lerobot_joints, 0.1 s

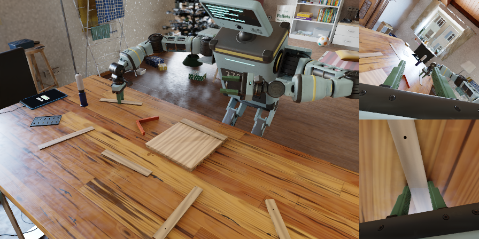R joints 118 76 -109 70 -83 70 -123, 463 -633 13, 0 0 -100, 90 43 0, 35. L joints 134 63 -106 127 -110 -7 -127, 500 90 340, 42 -91 0, -78 -37 50, 55. Torso joints 365. Base. Camera 1456 574 818, -68 -51 -53, -60 80 1
{"right_j1.pos": 117.9, "right_j2.pos": 76.2, "right_j3.pos": -108.8, "right_j4.pos": 70.4, "right_j5.pos": -83.2, "right_j6.pos": 69.9, "right_j7.pos": -122.7, "right_grip.pos": 32, "left_j1.pos": 134.5, "left_j2.pos": 63.1, "left_j3.pos": -105.8, "left_j4.pos": 126.7, "left_j5.pos": -109.6, "left_j6.pos": -6.6, "left_j7.pos": -127.2, "left_grip.pos": 50, "t1.pos": 365.1, "forward.pos": 0.0, "left.pos": 0.0, "turn_left.pos": 0.0}

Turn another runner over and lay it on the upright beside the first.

{"right_j1.pos": 120.2, "right_j2.pos": 77.3, "right_j3.pos": -107.5, "right_j4.pos": 71.9, "right_j5.pos": -84.4, "right_j6.pos": 73.2, "right_j7.pos": -122.0, "right_grip.pos": 0, "left_j1.pos": 133.6, "left_j2.pos": 62.9, "left_j3.pos": -104.4, "left_j4.pos": 127.0, "left_j5.pos": -107.2, "left_j6.pos": -5.5, "left_j7.pos": -126.2, "left_grip.pos": 50, "t1.pos": 365.1, "forward.pos": 0.0, "left.pos": 0.0, "turn_left.pos": 0.0}
